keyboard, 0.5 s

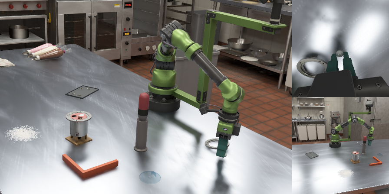R 302 632 1154, -4 100 1, -34 -1 -94, 17. Camera 657, 2 36 93, 100 -6 0

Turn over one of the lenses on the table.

> a62 r21 s17 i7 q9 j26 x6
